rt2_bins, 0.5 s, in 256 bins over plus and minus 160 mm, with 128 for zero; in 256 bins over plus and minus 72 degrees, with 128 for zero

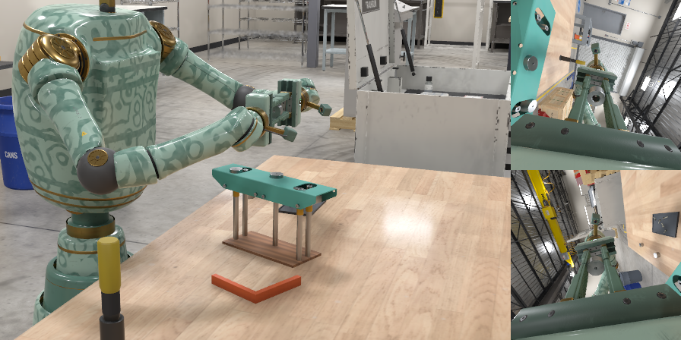R 506 -12 318, 0 100 0, 0 0 -100, 30. L 505 17 319, 0 -100 0, 0 0 100, 30. Base. Camera 1033 -1607 635, -32 91 -26, 94 34 1

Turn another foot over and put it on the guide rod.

0 128 126 128 128 128 128 208 128 129 128 128 128 128 148 128 128 128
